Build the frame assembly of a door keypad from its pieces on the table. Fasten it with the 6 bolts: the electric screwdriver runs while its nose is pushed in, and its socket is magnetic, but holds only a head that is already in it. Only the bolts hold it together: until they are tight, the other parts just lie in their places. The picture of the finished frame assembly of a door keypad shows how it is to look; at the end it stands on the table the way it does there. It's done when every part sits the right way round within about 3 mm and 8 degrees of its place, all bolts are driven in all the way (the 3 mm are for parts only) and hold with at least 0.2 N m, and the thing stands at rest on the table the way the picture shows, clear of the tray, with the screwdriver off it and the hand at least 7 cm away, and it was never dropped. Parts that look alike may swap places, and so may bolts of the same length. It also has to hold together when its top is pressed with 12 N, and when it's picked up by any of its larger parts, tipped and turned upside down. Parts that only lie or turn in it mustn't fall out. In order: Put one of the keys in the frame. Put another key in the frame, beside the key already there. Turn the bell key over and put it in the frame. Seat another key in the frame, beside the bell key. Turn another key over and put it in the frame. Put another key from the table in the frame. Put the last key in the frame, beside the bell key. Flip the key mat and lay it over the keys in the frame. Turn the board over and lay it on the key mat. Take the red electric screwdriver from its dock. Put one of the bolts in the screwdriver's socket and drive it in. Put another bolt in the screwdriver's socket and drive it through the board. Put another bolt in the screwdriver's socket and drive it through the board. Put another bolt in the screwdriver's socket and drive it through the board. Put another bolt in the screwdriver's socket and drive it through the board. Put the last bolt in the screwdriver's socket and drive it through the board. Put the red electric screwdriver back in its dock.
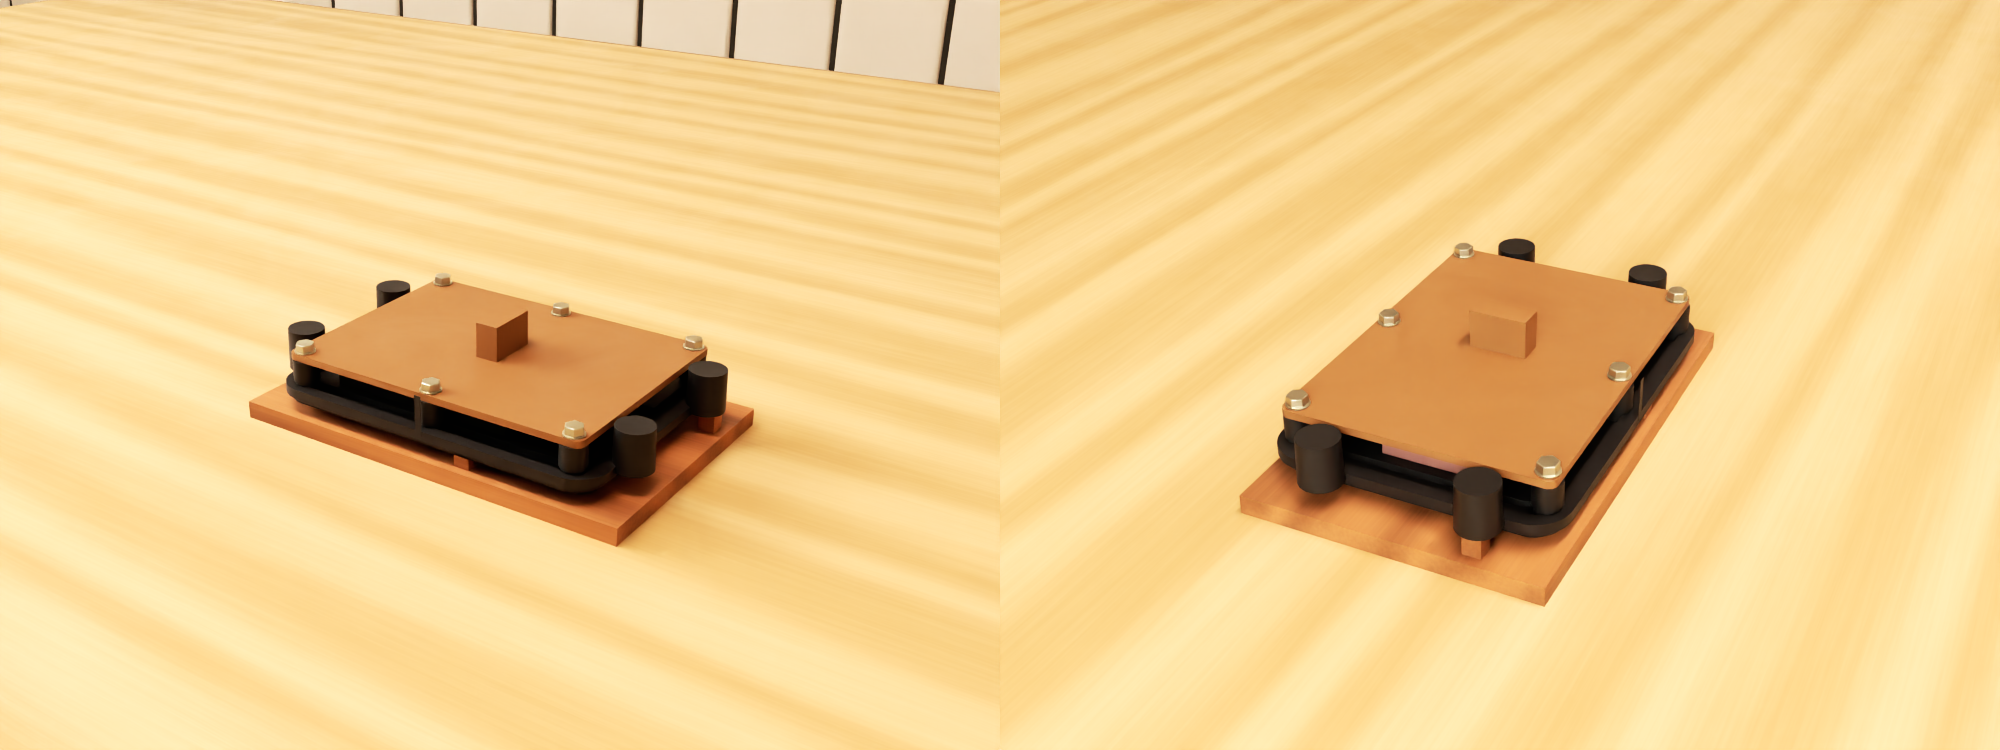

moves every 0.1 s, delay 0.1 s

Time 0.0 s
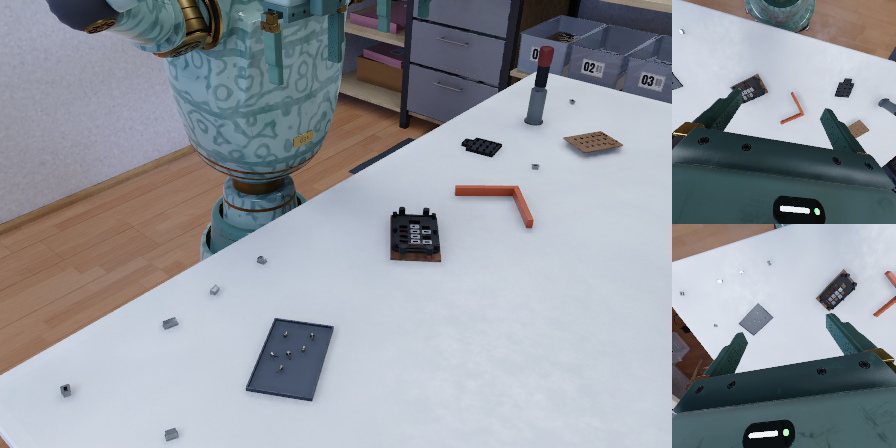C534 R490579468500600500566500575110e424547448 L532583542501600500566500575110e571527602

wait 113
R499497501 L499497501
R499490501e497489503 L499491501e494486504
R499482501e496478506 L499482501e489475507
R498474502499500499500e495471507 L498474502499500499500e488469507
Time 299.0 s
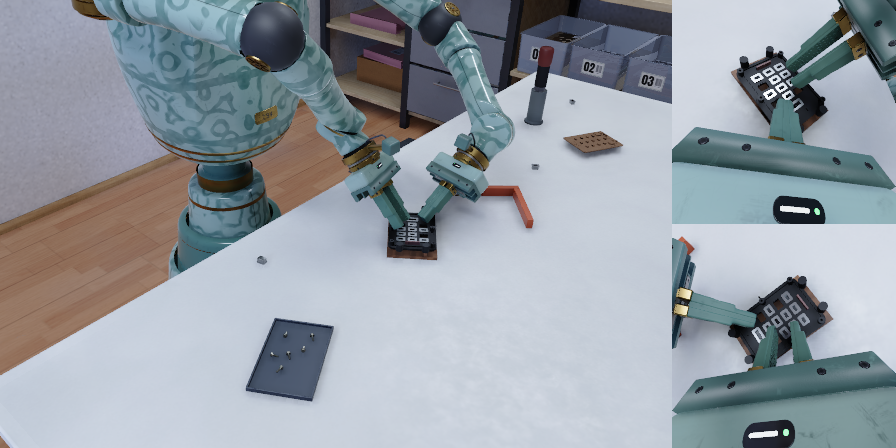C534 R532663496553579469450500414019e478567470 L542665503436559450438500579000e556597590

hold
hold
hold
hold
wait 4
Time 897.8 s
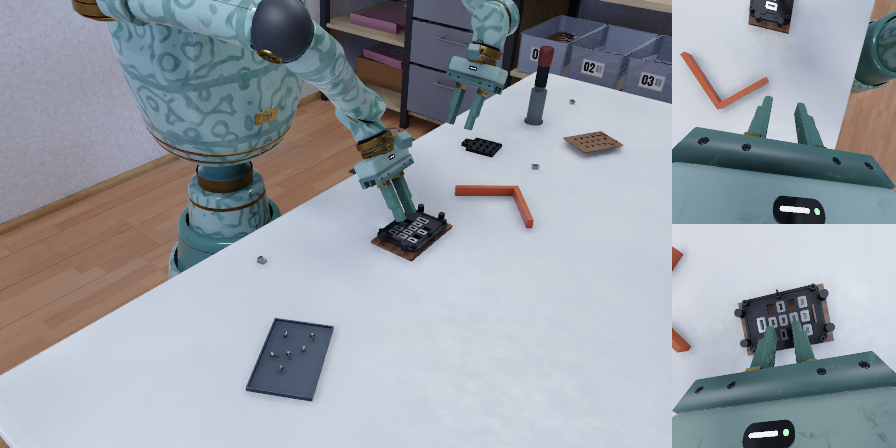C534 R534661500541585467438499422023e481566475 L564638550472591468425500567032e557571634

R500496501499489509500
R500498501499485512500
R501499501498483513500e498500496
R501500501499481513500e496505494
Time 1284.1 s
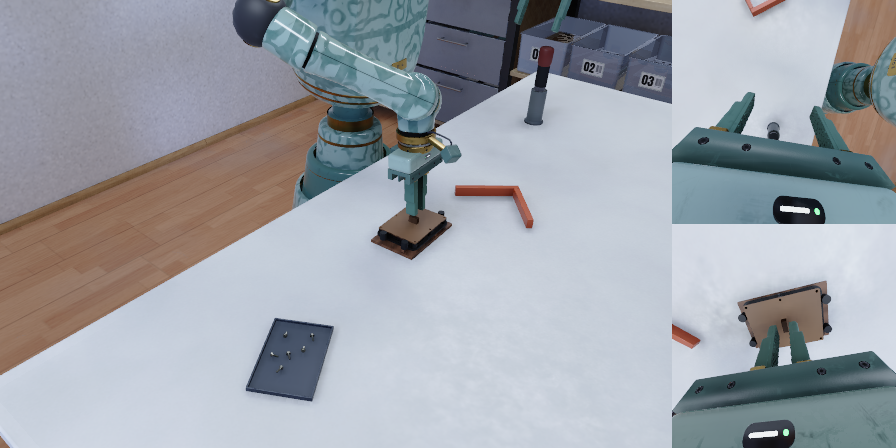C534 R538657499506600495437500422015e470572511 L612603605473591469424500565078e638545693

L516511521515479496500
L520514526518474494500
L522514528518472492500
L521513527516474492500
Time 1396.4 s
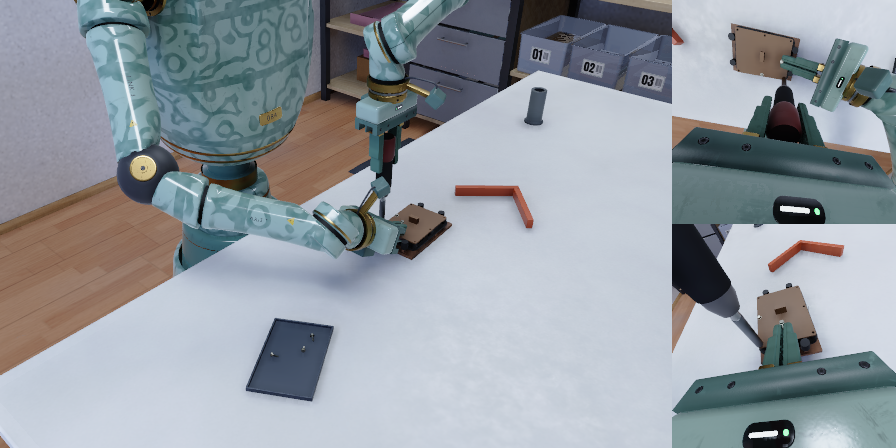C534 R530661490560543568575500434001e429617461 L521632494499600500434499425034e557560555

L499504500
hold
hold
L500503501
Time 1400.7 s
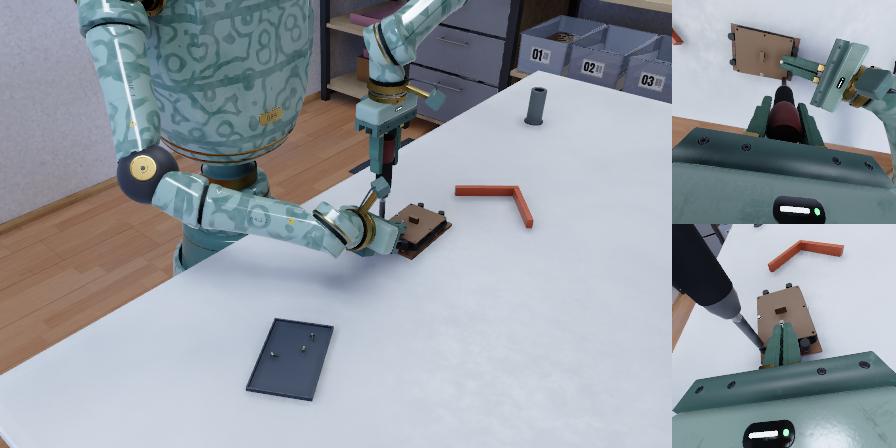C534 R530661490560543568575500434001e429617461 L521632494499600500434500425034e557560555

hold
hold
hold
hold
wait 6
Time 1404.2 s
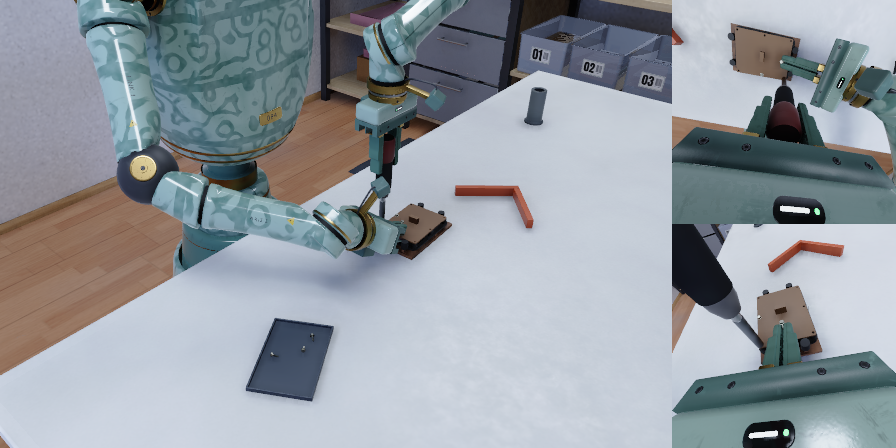C534 R530661490560543568575500434001e429617461 L521632494499600500434500425034e557560555

L500498501
L500495501
L500489501
L499480501
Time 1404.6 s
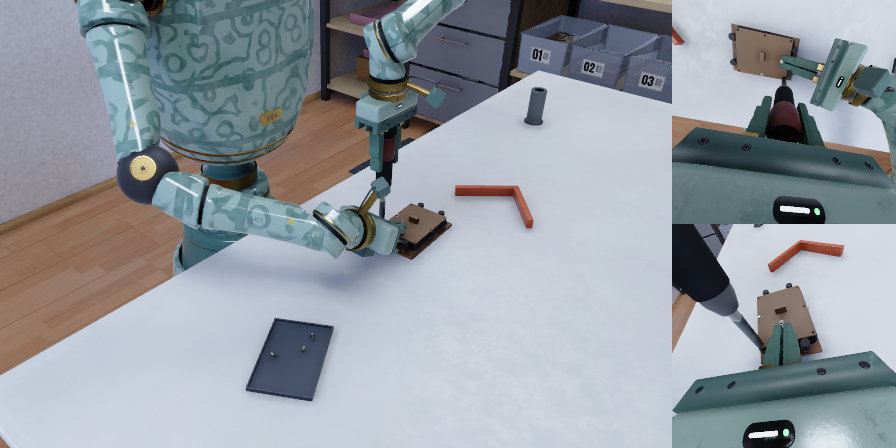C534 R530661490559543568575500434001e429617461 L521631494499600500434499425034e557559556

R498500499 L499473500
R497498498 L500471499
R494493495 L500471499
R491487492 L499471500
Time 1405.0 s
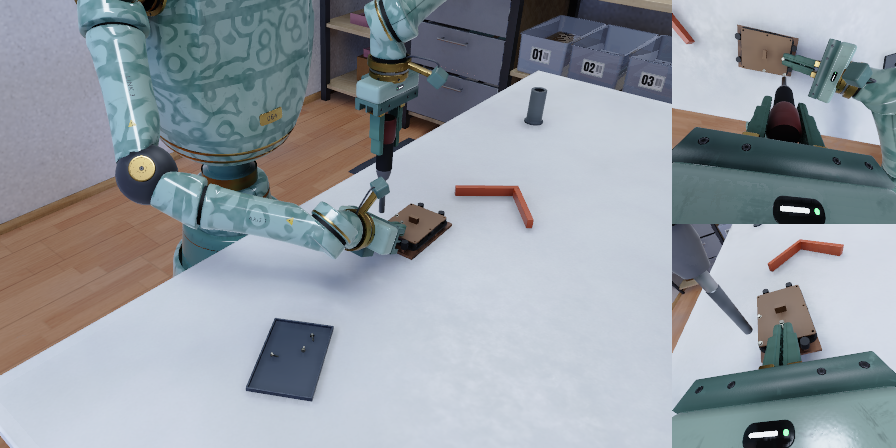C534 R530661490559544568575500434001e428617460 L521622494499600500434500425034e557553556

R484484489502500498500 L499471501
R476482488504500496500 L499472500
R468482488507500494500 L495476497
R462482489509499492500 L489480493
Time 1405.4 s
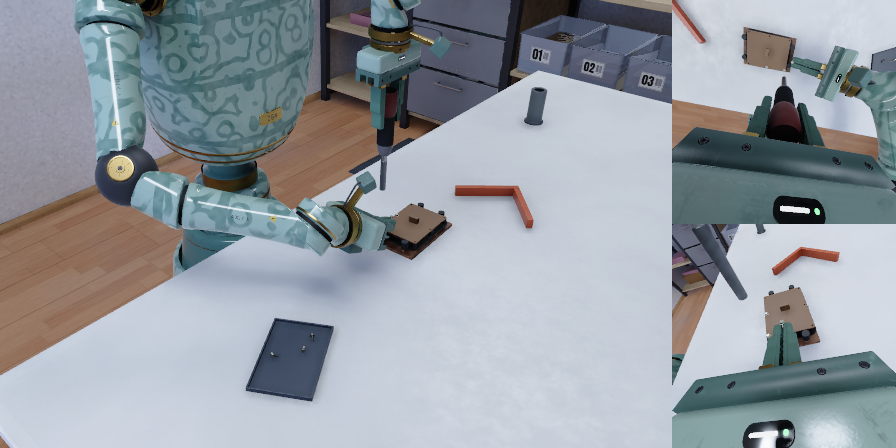C534 R523655485561541568575500433001e420615456 L521610494499600500434500425034e557546557

R463483492510499491500 L482487488
R469484496509500492500 L476493484500501500500
R480488501507500494500 L476499484
R490492504505500496500 L480503487
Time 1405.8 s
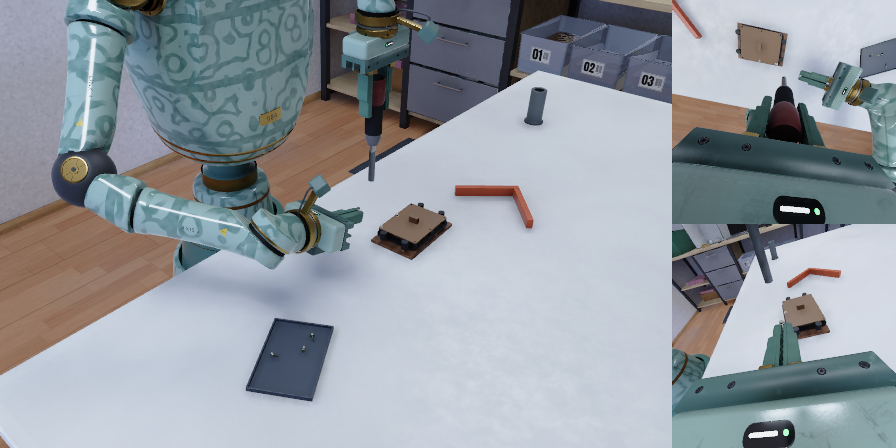C534 R510649482564527572575500434001e405615456 L516604491499600500434500425034e552543551

R497495506 L488505492
R502497506 L494504497
R502499504
L499500500
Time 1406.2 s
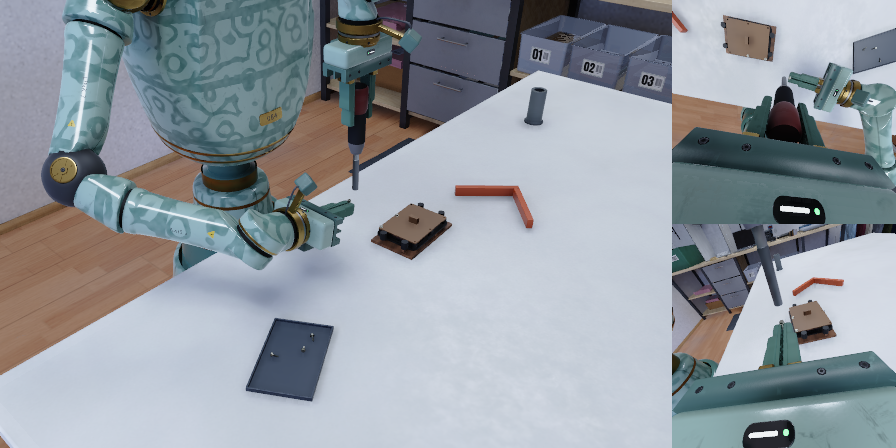C534 R506646483565519573575500433001e402616457 L508606486499600500433500426034e548544546

hold
hold
hold
hold
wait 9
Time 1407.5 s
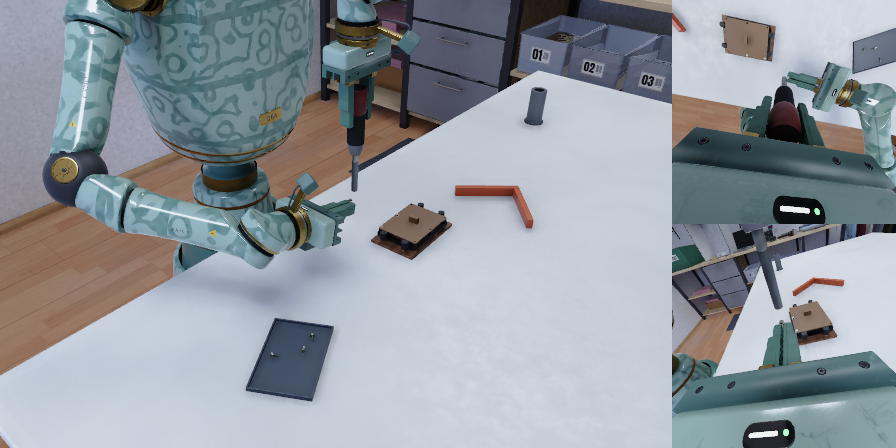C534 R506646484565519573575500433001e402616457 L508606485499600500433500426034e548545546

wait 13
R500499501
R501498502
R502497502
R502496503
R502494503
R502493503
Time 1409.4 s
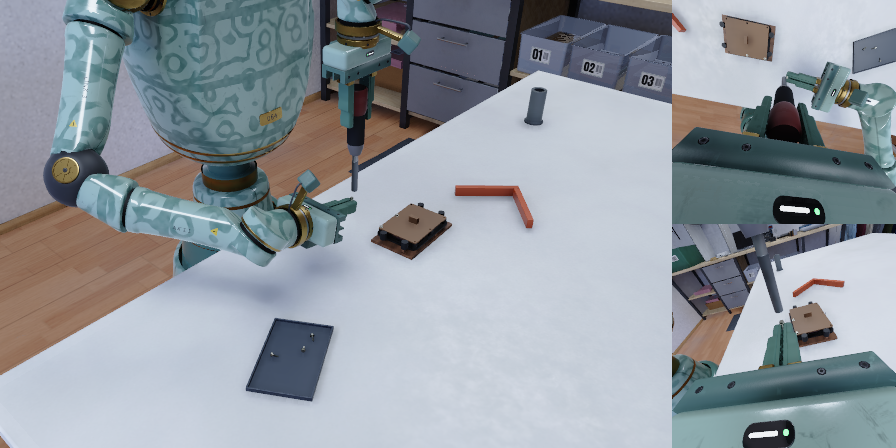C534 R507645484565520573575500433001e403616457 L508606485499600500433500426034e548545546

R502494503
R502495502
R501496501
hold
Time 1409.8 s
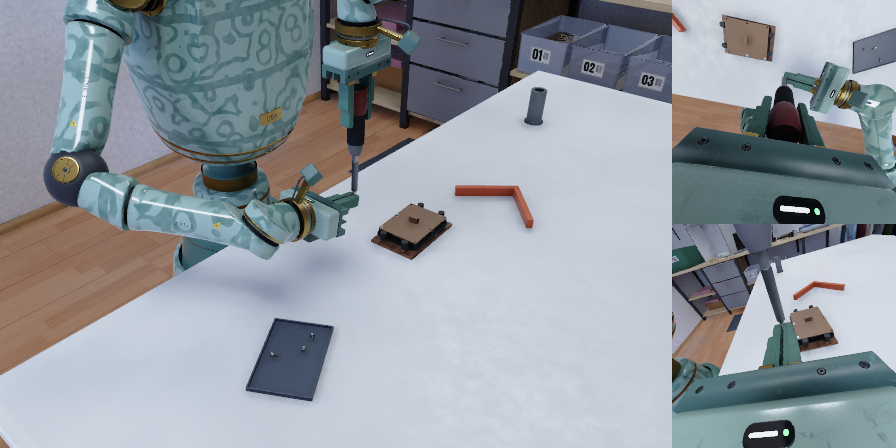C534 R508642485565520573575500433001e403616457 L508606485499600500433500426034e548545546

hold
hold
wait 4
L500499501500507500500
L500500500500516500500
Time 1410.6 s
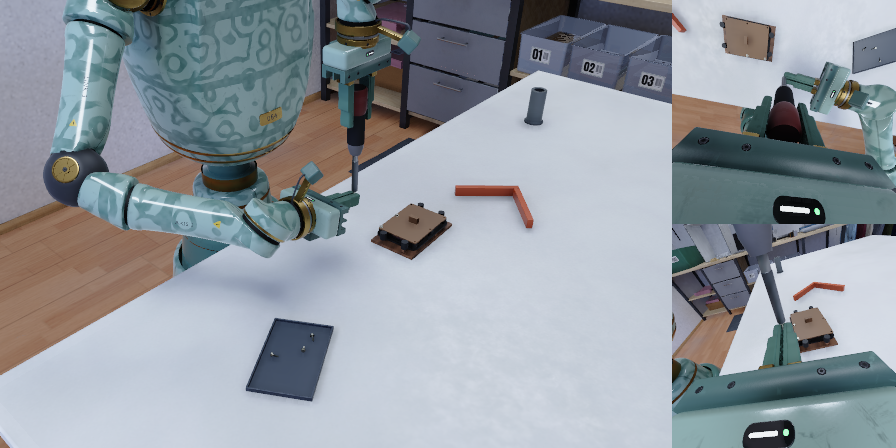C534 R508642485565520573575500433001e403616457 L508606485499600500432500426034e548544546

L500500500500522500500
R499498500 L499500501500523500500
L499499501500523500500
R500499501 L500498501500523500500
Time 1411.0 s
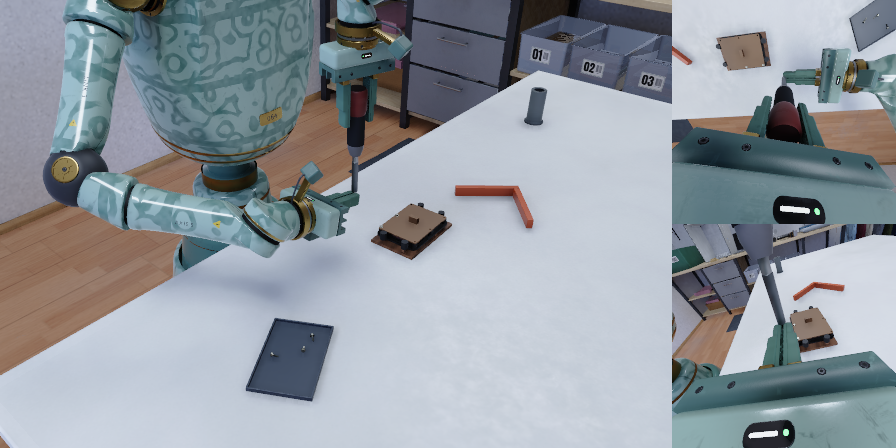C534 R508642485565520573575500433002e403616457 L508607485499600500415500447034e548543546

L500498501500523500500
L499498501500524500500
L499498501500524500500
L499499501500523500500
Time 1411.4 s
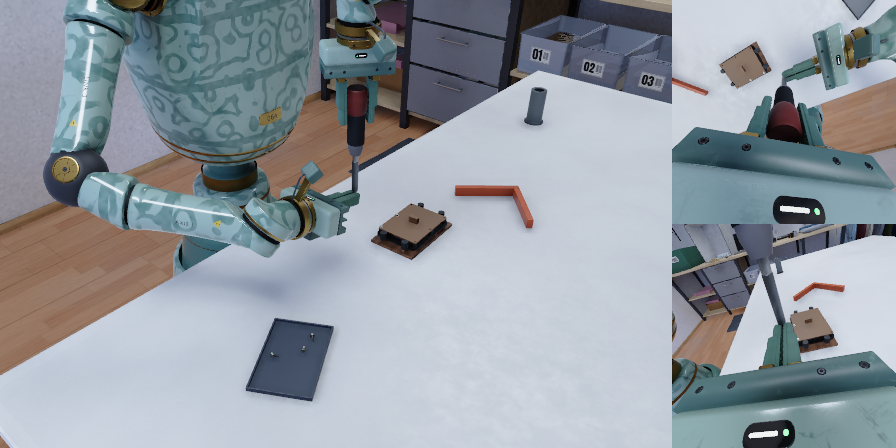C534 R508642486565519573575500433001e403616457 L508607486500600501401500484034e547542546

L499499501500523500500
L499498501500523500500
L499498501501523500500
L500498501501523501500
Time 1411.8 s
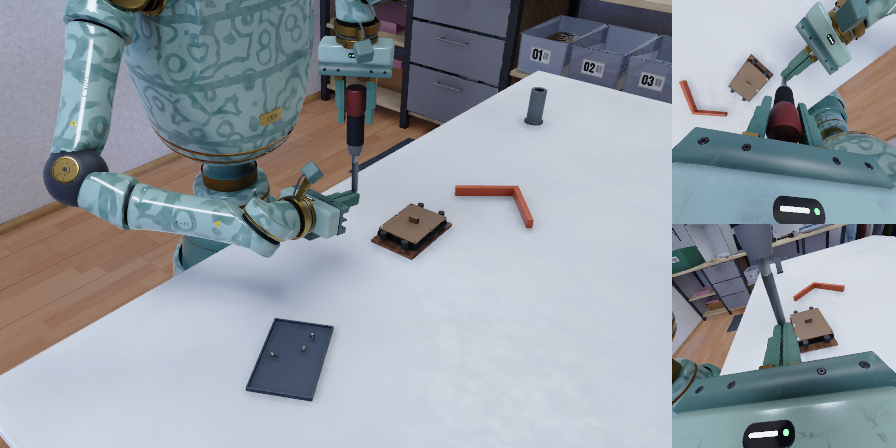C534 R508642486565519573575500433001e403616457 L508607486500600500402500519034e547540546

L500498501500523501500
L499498501500523500500
L499498501501523500500
L499498501501523500500
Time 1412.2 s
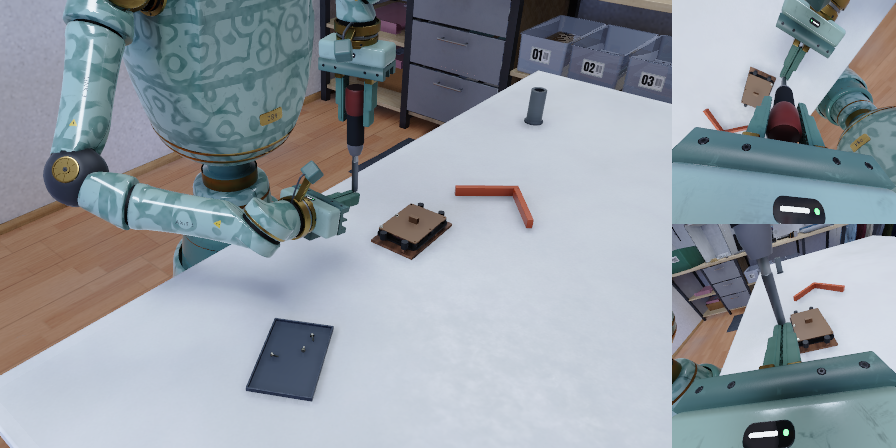C534 R508642486565519573575500433001e403616457 L508607486500600500412500547034e546539546

L499499501500523500500
L500499502500523500500
L500498501501517501500
hold
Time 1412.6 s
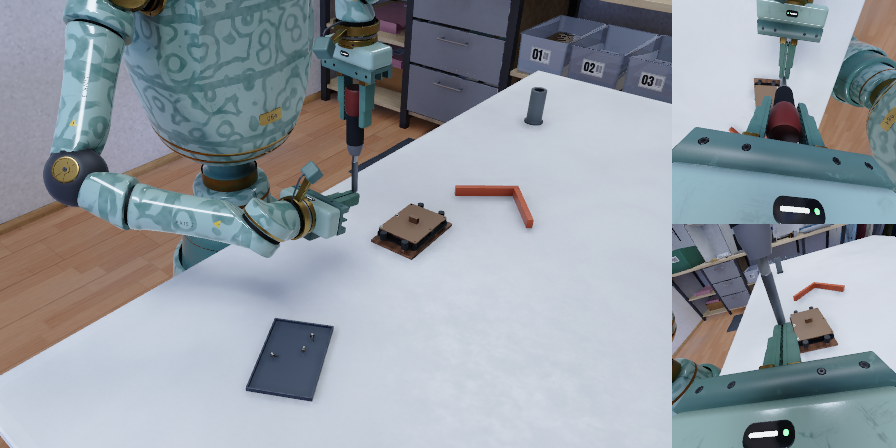C534 R508642486565519573575500433001e403616457 L508607486500600500436500577034e546538546

hold
hold
hold
hold
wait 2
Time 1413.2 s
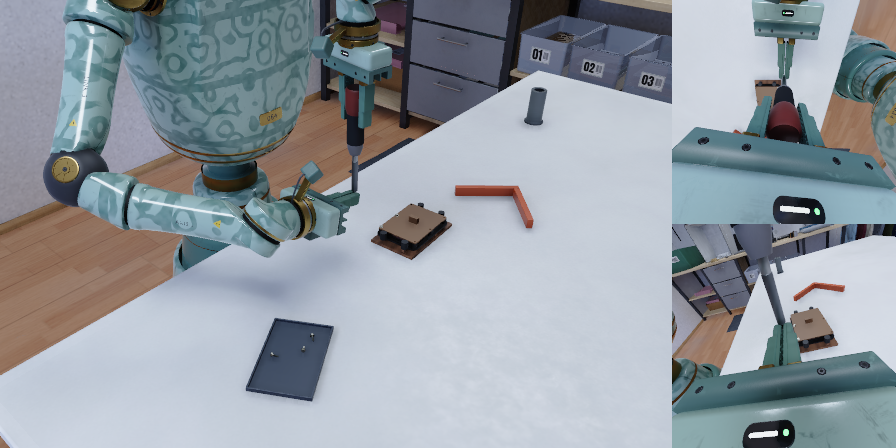C534 R508642486565519573575500434001e403616457 L509607486500600501438500578034e546538546

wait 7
R500500500500500500514
R500500500500500500508
L499499501
hold
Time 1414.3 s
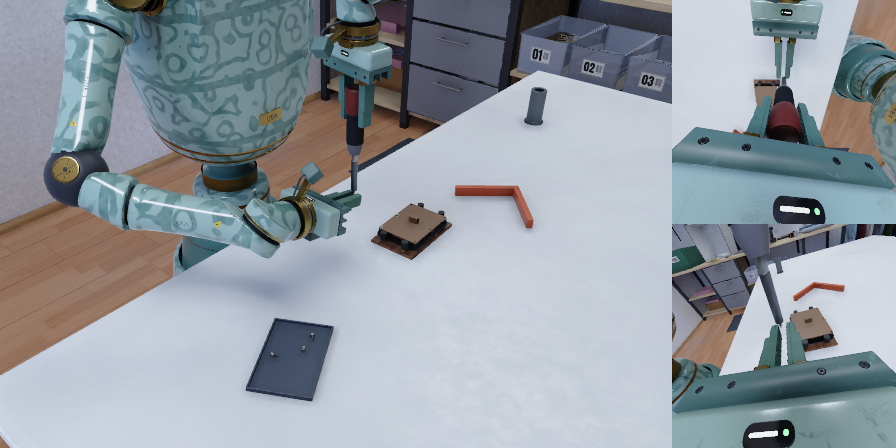C534 R508642485565519573575500434009e403616457 L508606486500600501438499578034e546538546

R498499500
R496500497
R493501493500500501500
R491502488501501505500
R490503483502502511500 L501499501499499499500
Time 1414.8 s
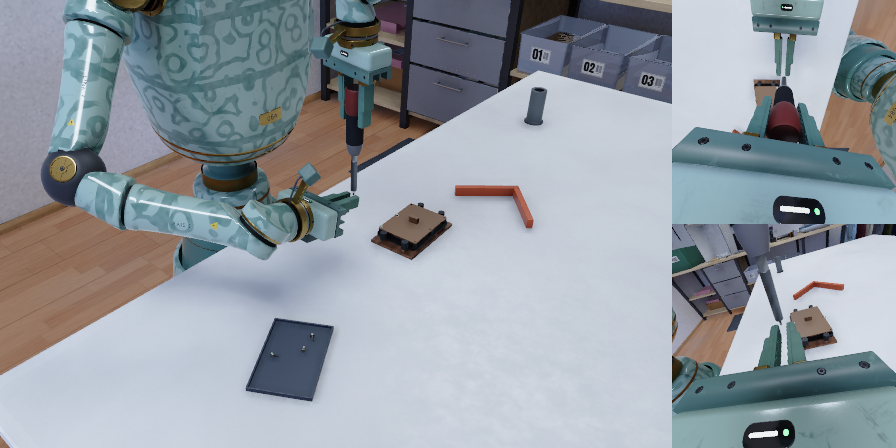C534 R507642484565520573575501433009e402615456 L508607486500600501438499578034e546538546

R489505479503504517500 L505499502499495499500
R490505477503506523500 L510501504500489500500
R492505476504509528500 L515503507500482501500
R493505476504511531500 L521505510500475500500
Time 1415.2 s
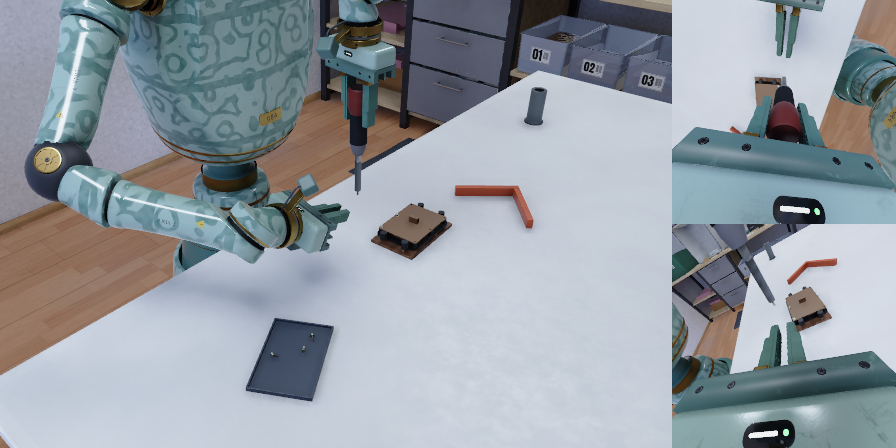C534 R503644475563532571568521430009e399609451 L510607487501600501432500573034e547538547

R493506477503513531500 L526506512500469500500
R493506477503515531500 L529507512500466500500
R493506477503517530500 L531508513500465500500
R494505477502518529500 L531508513500465500500
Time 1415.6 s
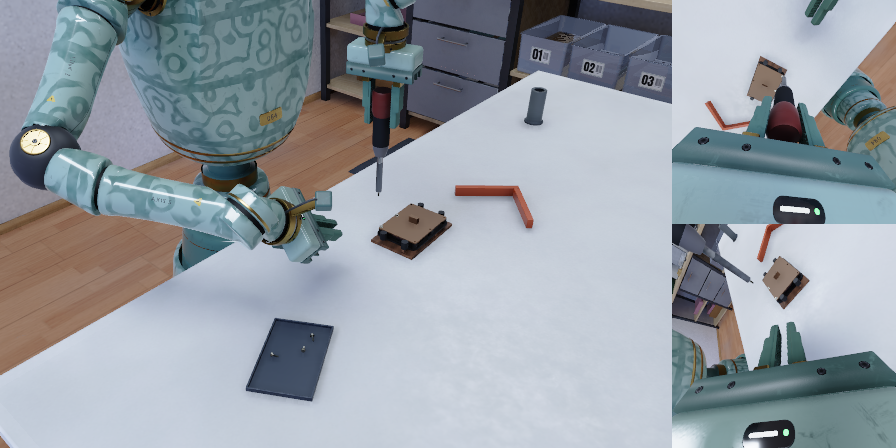C534 R500647466557553563542547423009e400600444 L519610491500600500410500544034e554541554

R494506477500519528500 L531508513500465500500
R494506478499521527500 L530507513501466500500
R493505478499522526500 L530507513501466500500
R493505478498523525500 L530508513500465499500
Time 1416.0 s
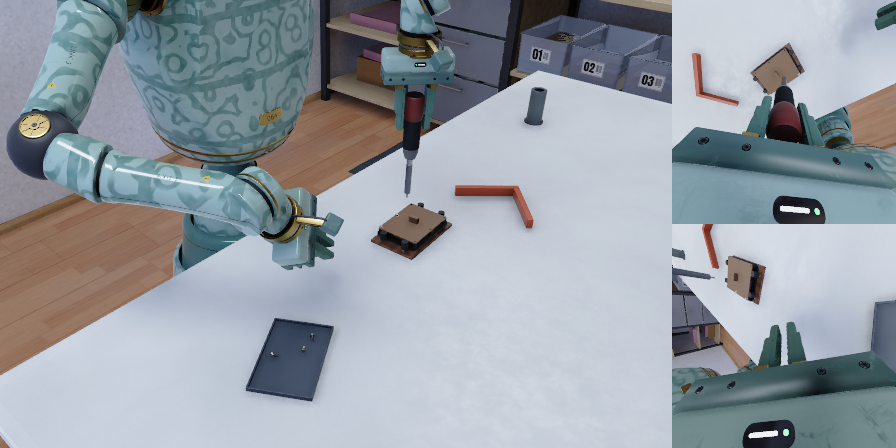C534 R498649456546573550498558418009e403594440 L533614496499600500400499493034e560545562

R493505478497524523500 L530508513500465499500
R493505478496526522500 L527509511500469500500
R493505477495527521500 L522511509500474500500
R493506476493527520500 L516514506500481500500
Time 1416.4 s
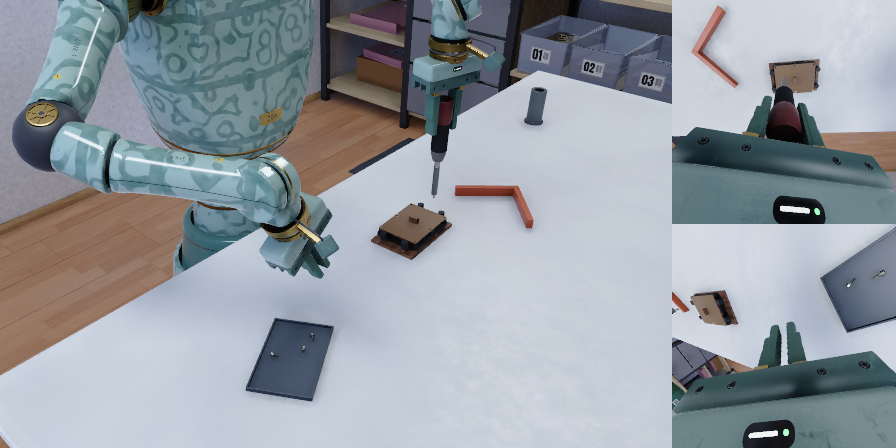C534 R495652445530590532445544429009e408590438 L547618501499600500420499441034e564549570

R494506477492527519500 L510514504500488500500
R494507477491527517500 L505513503500494500500
R493507477491526515500 L501509501
R492510476491523512500 L499505500
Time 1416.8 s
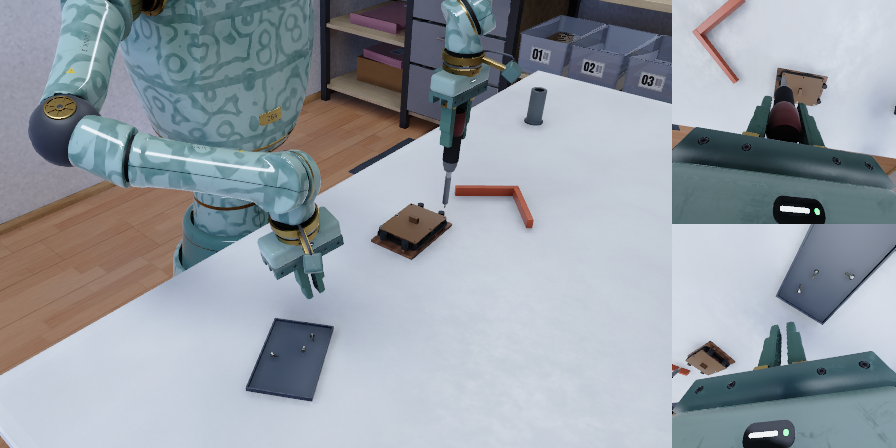C534 R492655435513598513413517455009e414587436 L552624503499600500433499425034e566553572

R493515477492518508500
R493518479494512506500
R495518484497506503500
R496515489
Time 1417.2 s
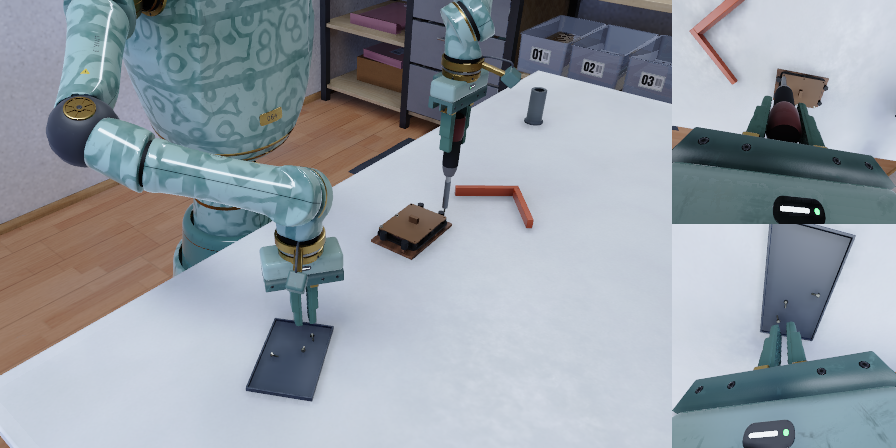C534 R489660426502600501402502478009e419588437 L552626503499600500434499425034e566554572

R498511495
R499506499499500500500
hold
hold
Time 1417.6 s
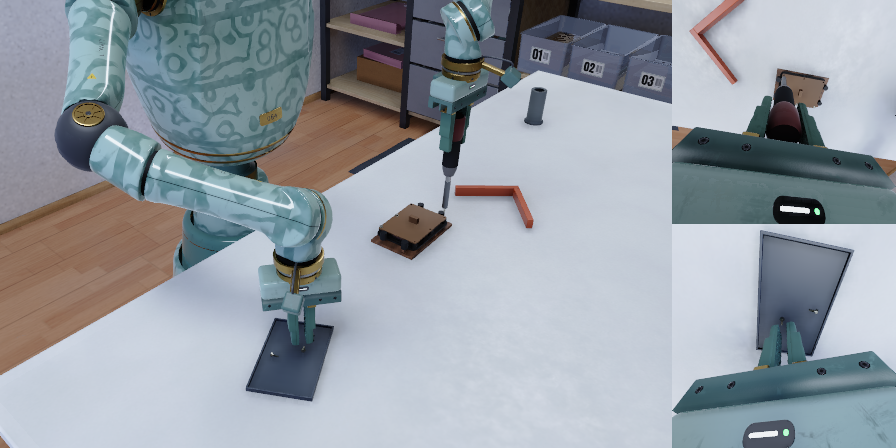C534 R488666422500600500402500481009e421590438 L552626503499600500433499425034e566554572

hold
hold
R500500500
hold
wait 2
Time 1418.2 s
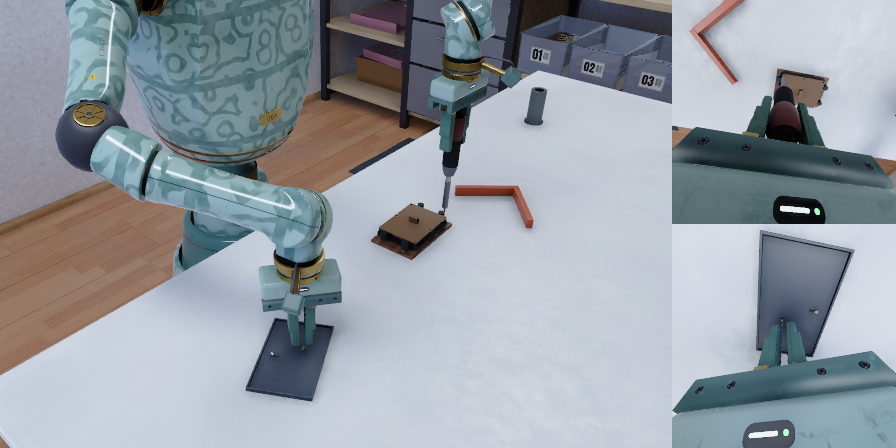C534 R488666422500600499402500482009e421591438 L552626503499600500433499425034e566554572

hold
hold
hold
hold
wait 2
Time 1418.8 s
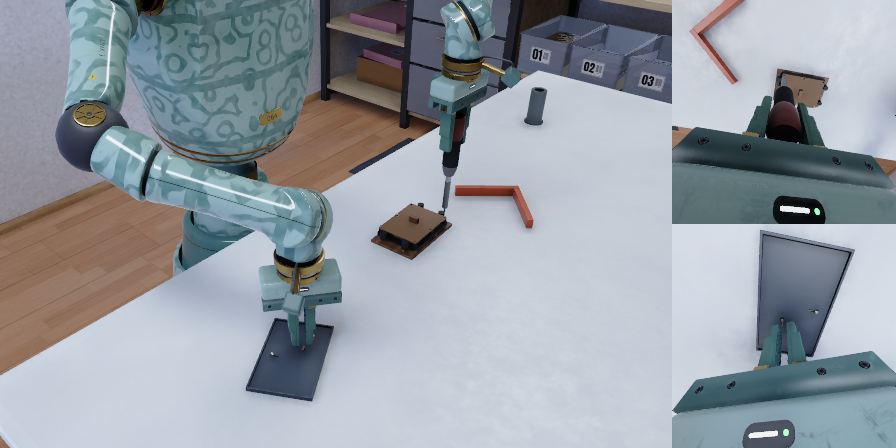C534 R488666422500600499402500482009e421591438 L552626503499600500433499425034e566554572

hold
hold
hold
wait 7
R499501501
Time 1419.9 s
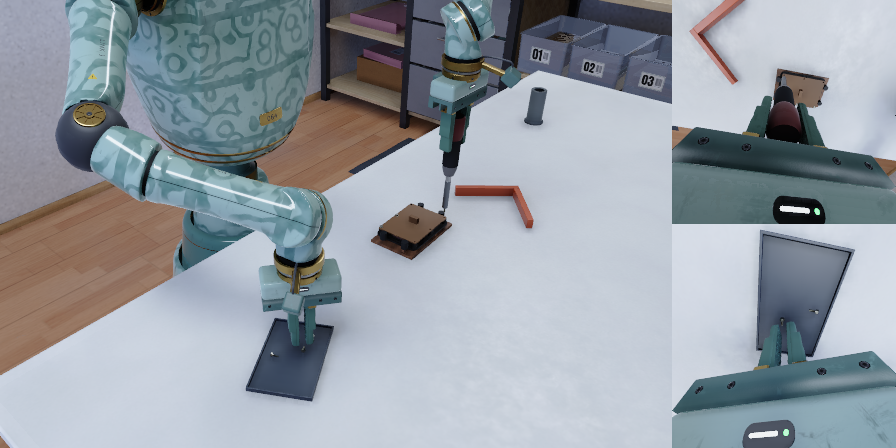C534 R488666422500600499402500482009e421591438 L552626503499600500433499425034e566554572

R500502501500501500500
R500503500
R500504500
R499504501
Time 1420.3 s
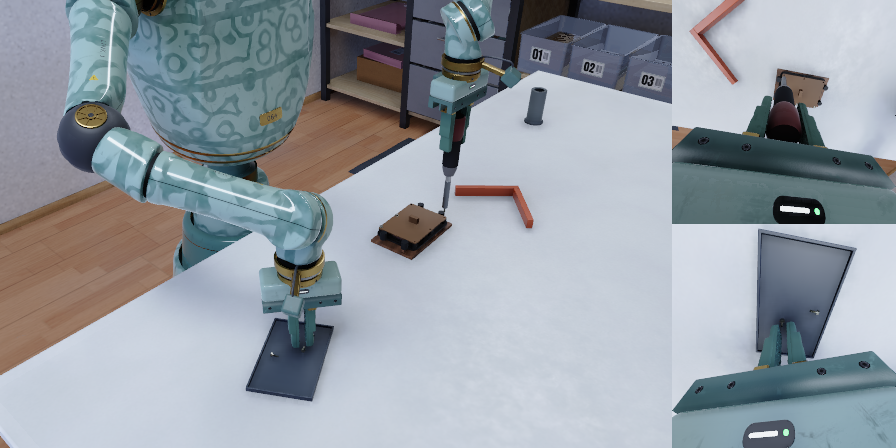C534 R488668422500600499402500482009e421591439 L552626503499600500433499425034e566554572

R499503501
R499503500
R500503500
R500502501
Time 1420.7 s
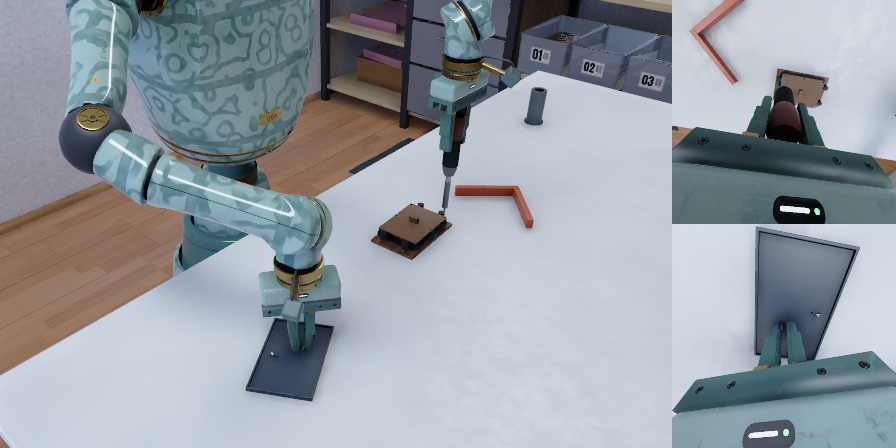C534 R488669422500600499402500482009e421592439 L552626503499600500433499425034e566554572

R500499500
hold
hold
R499500501
hold
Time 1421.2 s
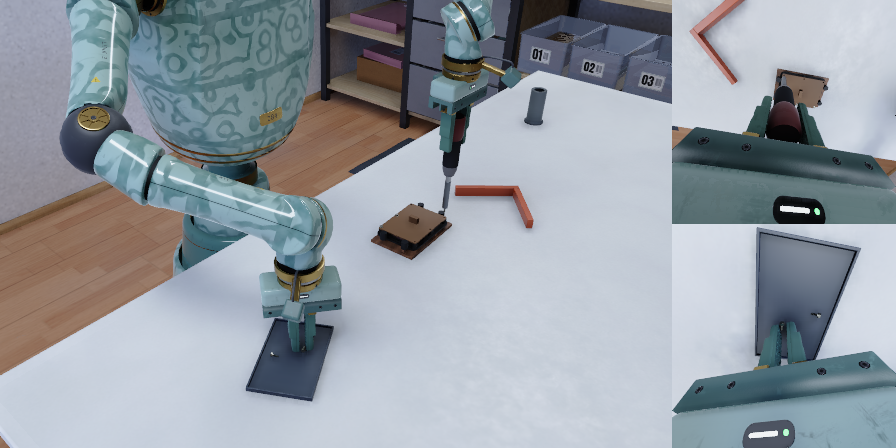C534 R488669422500600499402500482009e421592439 L552626503499600500433499425034e566554572

hold
hold
hold
hold
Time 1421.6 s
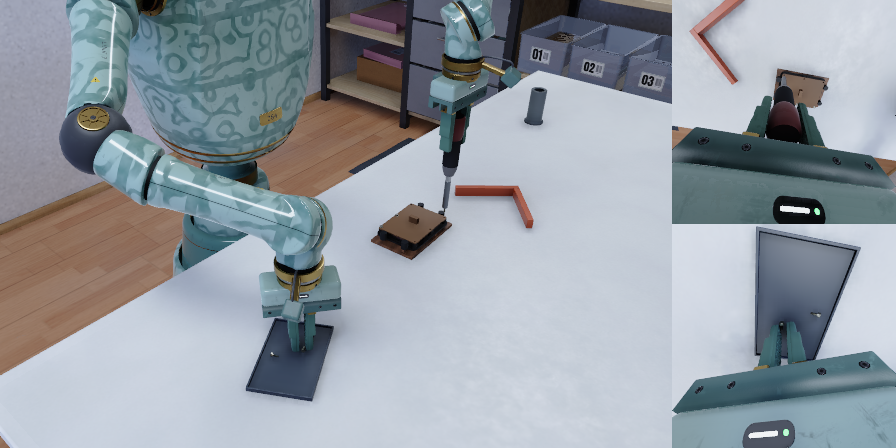C534 R488669422500600499402500482009e421592439 L552626503499600500433499425034e566554572

hold
hold
hold
hold
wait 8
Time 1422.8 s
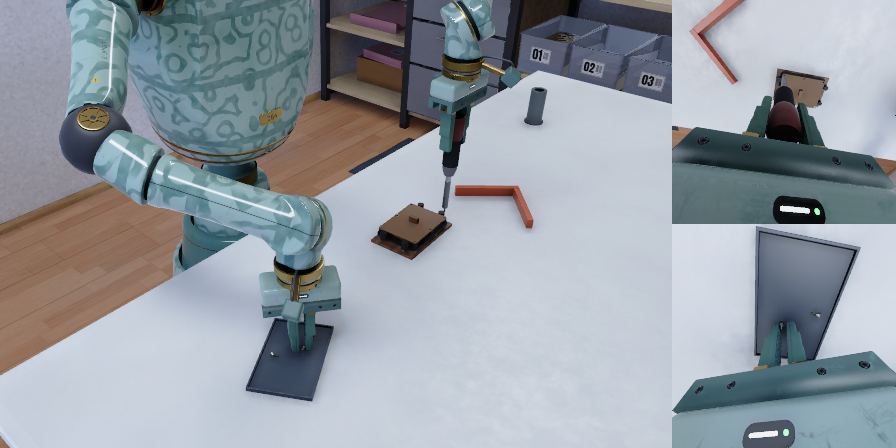C534 R488669422500600499402500482009e421592439 L552626503499600500433499425034e566554572

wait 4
R499499501500500500497
hold
R500500500500500500495
hold
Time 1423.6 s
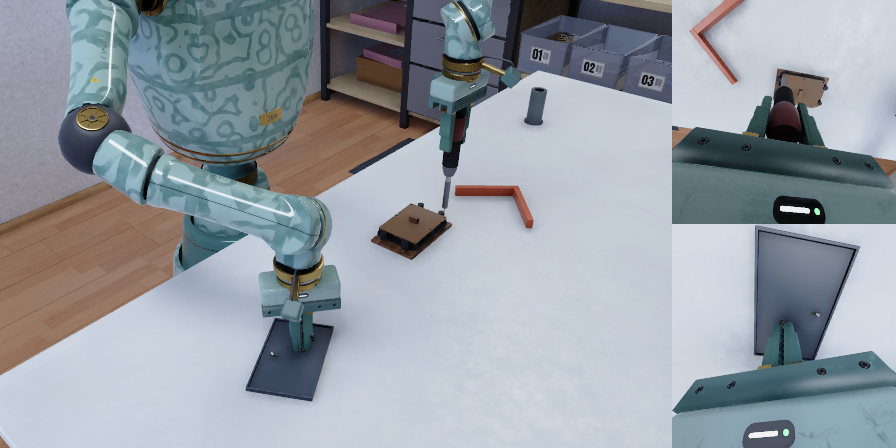C534 R488669422500600499402500482003e421592439 L552626503499600500433499425034e566554572

R500499500
R500496501
R500491501
R500484501500499499500
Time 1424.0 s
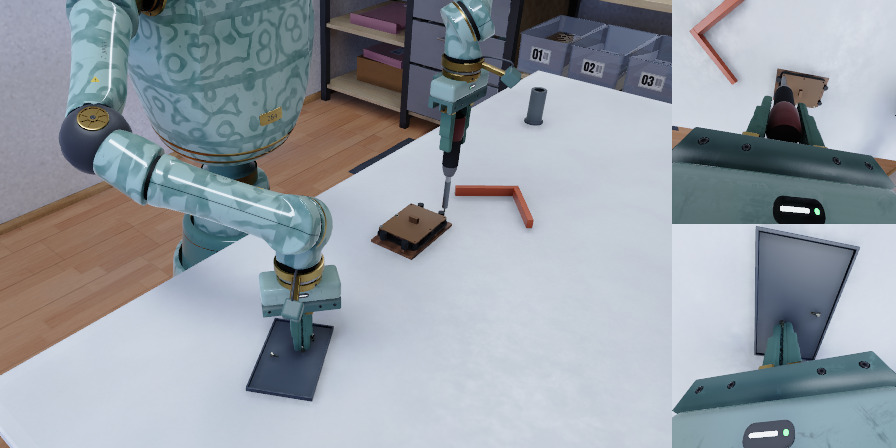C534 R488669422500600499402500482001e421592439 L552626503499600500433499425034e566554572

R502477502501498499500
R506475509502493498500
R512477519503487495500
R518484529504479492500
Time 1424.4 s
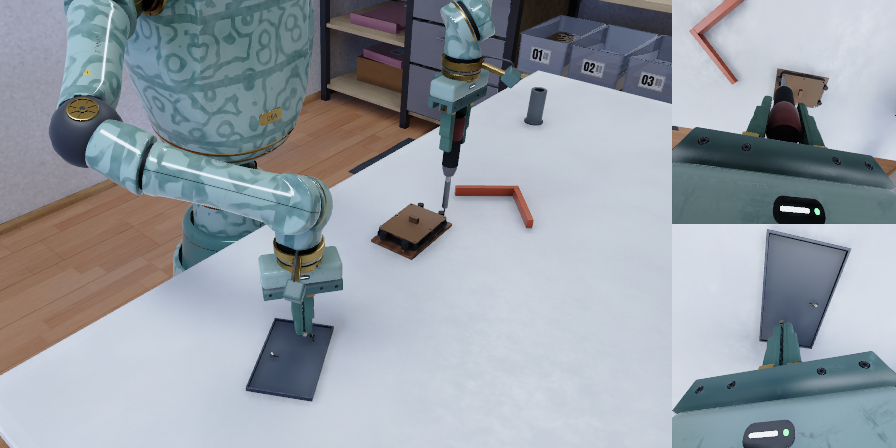C534 R489661424502600500403502478001e419588437 L552626503499600500433499425034e566554572

R522492535504473490500
R526497539503470488500
R528498540503469486500
R528497540502469485500
